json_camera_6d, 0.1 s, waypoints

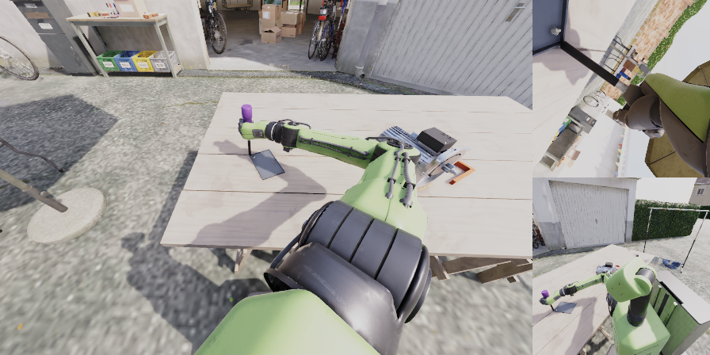R -83 -218 702, -37 -66 65, -92 36 -16, 0, tips 24 60 120, 16 60 124, 6 38 71, -9 35 65. Base. Head -48 50. Camera 525, 0 -64 -77
{"arm": {"position": [-0.083, -0.218, 0.702], "rotation": [0.127, 0.662, 0.738, -0.920, 0.358, -0.162], "gripper": 0.000, "thumb": [0.024, 0.060, 0.120], "index": [0.016, 0.060, 0.124], "middle": [0.006, 0.038, 0.071], "ring": [-0.009, 0.035, 0.065]}, "base": [0.000, 0.000, 0.000], "head": [-0.838, 0.871]}

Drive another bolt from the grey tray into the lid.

{"arm": {"position": [-0.082, -0.217, 0.700], "rotation": [0.136, 0.659, 0.740, -0.909, 0.381, -0.172], "gripper": 0.000, "thumb": [0.015, 0.084, 0.104], "index": [0.021, 0.032, 0.109], "middle": [0.007, 0.039, 0.068], "ring": [-0.009, 0.037, 0.061]}, "base": [0.000, 0.000, 0.000], "head": [-0.822, 0.878]}
